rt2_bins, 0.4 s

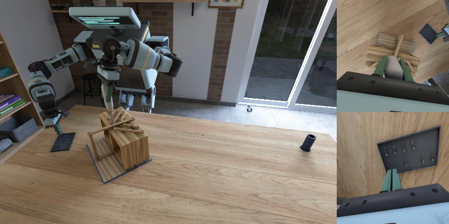R 538 -233 794, 0 0 -100, 94 35 0, 2. L 604 165 1105, 19 -16 -97, -65 -76 0, 33. Base. Camera 1211 565 1468, -82 -18 -54, -21 98 0

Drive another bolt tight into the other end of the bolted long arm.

0 128 128 128 128 128 128 245 128 128 128 128 128 128 255 128 128 128
